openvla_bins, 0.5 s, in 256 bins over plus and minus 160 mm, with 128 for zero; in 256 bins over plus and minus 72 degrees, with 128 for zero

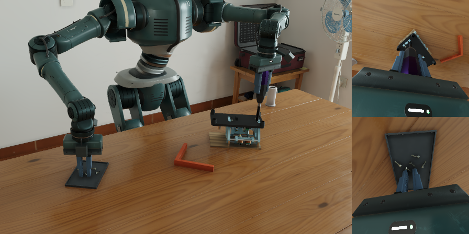R -281 170 1244, -4 91 41, 100 1 8, 13. L 301 -99 1414, -5 91 41, -82 20 -54, 32. Base. Camera 688, 4 -91 -40

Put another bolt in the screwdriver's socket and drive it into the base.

128 129 129 128 128 128 0 128 128 128 128 128 128 0 128 128 128
